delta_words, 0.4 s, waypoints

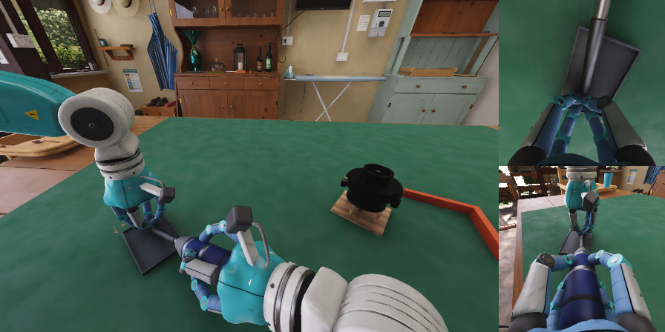R -69 244 152, -78 34 53, 59 67 45, 27, tips 0 -20 122, 21 0 122, 0 20 123, -21 0 122. L -203 284 243, -1 100 0, 33 1 -94, 0, tips 0 5 123, 7 0 123, 0 -6 123, -7 0 124. Base. Head 0 32. Camera 300, 0 52 85, 100 0 0

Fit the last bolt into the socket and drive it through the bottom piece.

R left 6 away 4 ccw 1 close 15t500527483i460505467m498457462r541505466 L right 3 down 2 near 1 tipaway 0t500493496i489500494m500511494r512500494 B500500500 E499501
